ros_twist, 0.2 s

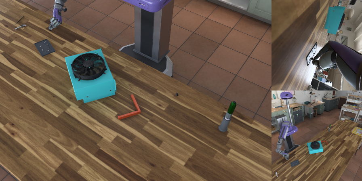R 572 -374 63, 78 -30 -55, 33 94 -5, 0, tips 16 42 123, 17 57 121, 7 35 78, -8 29 68, -17 31 60. Base. Camera 1531 1062 1344, -51 -37 -77, -59 81 0

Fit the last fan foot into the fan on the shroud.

twist: {linear: {x: 0.118, y: 0.157, z: 0.024}, angular: {x: -0.06, y: -0.18, z: -0.69}}
gripper: {position: 0.000}
thumb: {thumb_x: 0.000, thumb_y: 0.000, thumb_z: 0.000}
index: {index_x: 0.000, index_y: 0.000, index_z: 0.000}
middle: {middle_x: 0.000, middle_y: 0.000, middle_z: 0.000}
ring: {ring_x: 0.000, ring_y: 0.000, ring_z: 0.000}
little: {little_x: 0.000, little_y: 0.000, little_z: 0.000}
cmd_vel: {linear: {x: 0.000, y: 0.000}, angular: {z: 0.00}}
